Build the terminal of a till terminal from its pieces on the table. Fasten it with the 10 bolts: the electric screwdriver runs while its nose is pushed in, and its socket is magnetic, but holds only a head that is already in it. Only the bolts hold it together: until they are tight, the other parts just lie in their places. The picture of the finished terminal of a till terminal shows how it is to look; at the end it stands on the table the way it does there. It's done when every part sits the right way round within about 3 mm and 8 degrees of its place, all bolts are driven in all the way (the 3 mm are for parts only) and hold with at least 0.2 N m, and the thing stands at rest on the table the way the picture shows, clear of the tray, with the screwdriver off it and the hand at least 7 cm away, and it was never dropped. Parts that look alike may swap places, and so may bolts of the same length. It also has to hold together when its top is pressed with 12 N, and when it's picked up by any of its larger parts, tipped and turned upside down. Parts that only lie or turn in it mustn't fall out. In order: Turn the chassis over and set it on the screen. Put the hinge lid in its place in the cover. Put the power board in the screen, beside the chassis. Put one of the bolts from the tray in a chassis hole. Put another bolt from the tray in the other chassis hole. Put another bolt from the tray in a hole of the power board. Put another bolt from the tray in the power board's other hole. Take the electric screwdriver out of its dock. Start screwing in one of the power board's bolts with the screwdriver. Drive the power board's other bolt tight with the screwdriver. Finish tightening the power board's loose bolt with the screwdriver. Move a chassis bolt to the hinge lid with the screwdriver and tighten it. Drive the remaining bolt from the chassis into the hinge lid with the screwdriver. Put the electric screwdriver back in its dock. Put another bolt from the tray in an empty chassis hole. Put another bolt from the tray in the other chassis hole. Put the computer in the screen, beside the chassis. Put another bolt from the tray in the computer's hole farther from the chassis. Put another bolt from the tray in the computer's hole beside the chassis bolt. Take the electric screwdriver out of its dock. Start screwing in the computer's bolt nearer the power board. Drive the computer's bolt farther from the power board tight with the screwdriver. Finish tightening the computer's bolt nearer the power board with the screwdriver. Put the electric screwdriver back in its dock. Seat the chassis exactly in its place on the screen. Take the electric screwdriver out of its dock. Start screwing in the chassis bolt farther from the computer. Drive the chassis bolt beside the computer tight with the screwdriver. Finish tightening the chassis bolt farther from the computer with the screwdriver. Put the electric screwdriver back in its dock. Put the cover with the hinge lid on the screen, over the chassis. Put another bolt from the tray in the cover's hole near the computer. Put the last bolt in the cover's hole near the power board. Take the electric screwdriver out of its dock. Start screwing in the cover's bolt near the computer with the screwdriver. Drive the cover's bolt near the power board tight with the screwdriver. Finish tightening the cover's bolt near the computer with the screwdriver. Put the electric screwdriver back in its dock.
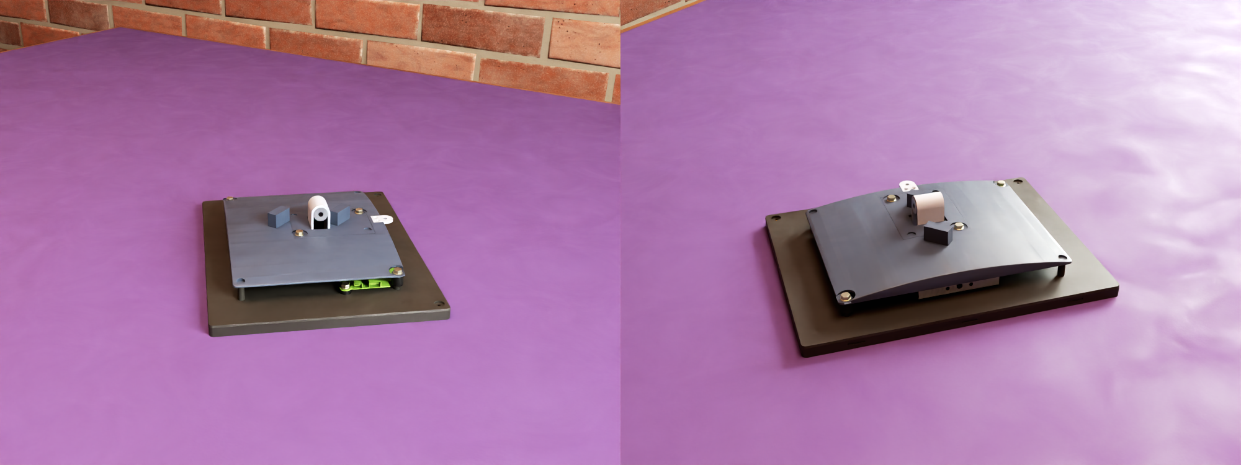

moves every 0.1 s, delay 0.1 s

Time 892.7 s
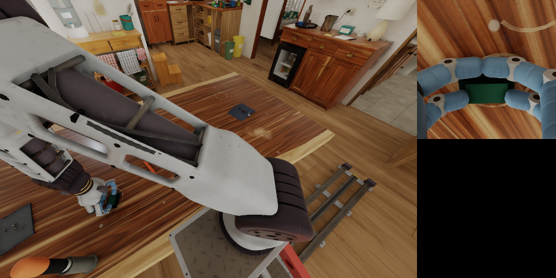C550 R393653297500600500490500600000t518491630i518503630m482526630r482474630e442510289 E466550

hold
hold
Rr500507497
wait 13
R500497500
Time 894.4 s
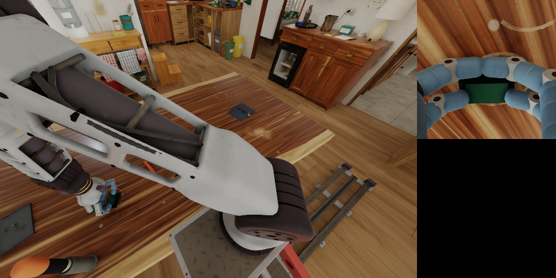C550 R393653297500600500490500600000t518491630i518503630m482526630r482474630e442510289 E466550

R499493500
R499489500
R498487499
R499487499
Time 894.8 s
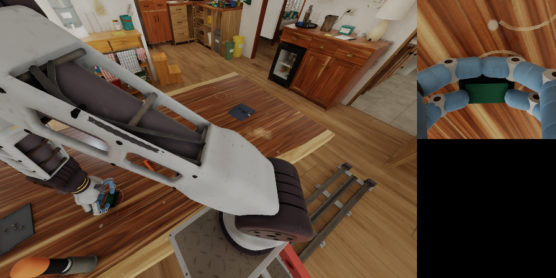C550 R393650297500600500491500600000t518491630i518503630m482526630r482474630e444508289 E466550

R500488500
R501491500
R501496500
hold
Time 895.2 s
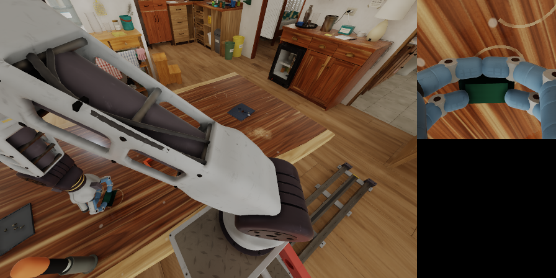C550 R393645297500600500490500600000t518491630i518503630m482526630r482474630e446505288 E466550

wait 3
B500503500
B500509500
B501517500
B501526500
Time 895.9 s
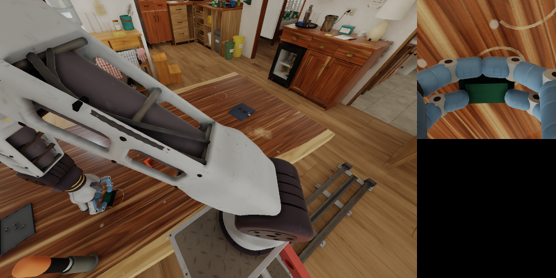C550 R393645297500600500490500600000t518491630i518503630m482526630r482474630e445505288 E466550

B501534500
B502542500
B502549500
B502555500
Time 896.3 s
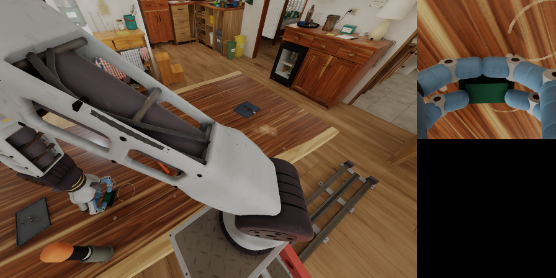C550 R393645297500600500490500600000t518491630i518503630m482526630r482474630e444505287 E466550

B503560500
B503564500
B503568500
B503571500
